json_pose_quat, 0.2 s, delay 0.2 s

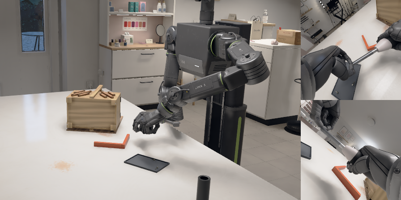R 442 94 70, 71 -3 -71, 70 -3 71, 0, tips 13 38 102, 17 47 104, 5 28 97, -11 39 103, -24 40 91. L 454 220 94, -6 -21 -98, -95 32 -1, 0, tips 14 -34 90, 16 -45 92, 6 -38 52, -8 -36 47, -19 -35 43. Base. Camera 1152 1484 622, -47 -84 -26, -88 48 4
{"right": {"position": [0.442, 0.094, 0.070], "rotation": [0.277, 0.666, 0.640, 0.266], "gripper": 0.000, "thumb": [0.013, 0.038, 0.102], "index": [0.017, 0.047, 0.104], "middle": [0.005, 0.028, 0.097], "ring": [-0.011, 0.039, 0.103], "little": [-0.024, 0.040, 0.091]}, "left": {"position": [0.454, 0.220, 0.094], "rotation": [0.088, 0.581, -0.806, 0.067], "gripper": 0.000, "thumb": [0.014, -0.034, 0.090], "index": [0.016, -0.045, 0.092], "middle": [0.006, -0.038, 0.052], "ring": [-0.008, -0.036, 0.047], "little": [-0.019, -0.035, 0.043]}, "base": [0.000, 0.000, 0.000]}

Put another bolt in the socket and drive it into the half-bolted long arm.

{"right": {"position": [0.442, 0.094, 0.071], "rotation": [0.276, 0.667, 0.640, 0.264], "thumb": [0.011, 0.050, 0.098], "index": [0.017, 0.038, 0.102], "middle": [0.005, 0.027, 0.097], "little": [-0.024, 0.039, 0.091]}, "left": {"position": [0.454, 0.219, 0.094], "rotation": [0.088, 0.581, -0.806, 0.068], "thumb": [0.018, -0.048, 0.081], "index": [0.019, -0.031, 0.082], "middle": [0.006, -0.037, 0.053], "little": [-0.018, -0.035, 0.043]}}
